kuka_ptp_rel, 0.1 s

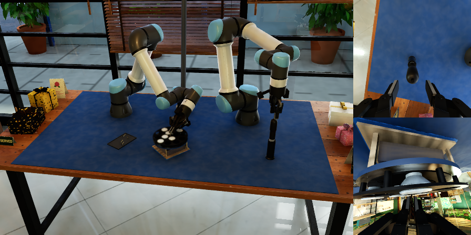R joints 59 29 115 151 148 -93, 409 14 871, 77 -38 -52, 50 86 10, 6. L joints -37 -14 113 99 90 -112, 449 542 1036, -1 -1 -100, -97 -26 1, 55. Camera 2000 385 1867, -85 -19 -49, -19 98 -4

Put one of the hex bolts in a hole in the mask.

R: GRIP(20.2)
